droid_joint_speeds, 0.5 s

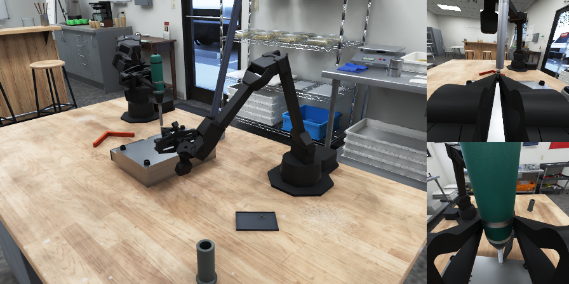R joints 52 25 65 64 46 109, 341 98 312, -8 95 -32, 100 8 0, 37. L joints 27 19 120 105 78 38, 345 108 166, -13 -99 1, -99 13 -1, 2. Camera 943 953 587, -64 -65 -41, -71 71 -2

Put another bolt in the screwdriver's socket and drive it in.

[0.00, 0.00, 0.00, 0.00, 0.00, 0.00, 0.59, 0.00, -0.02, 0.00, -0.01, 0.00, 0.02, 1.00]
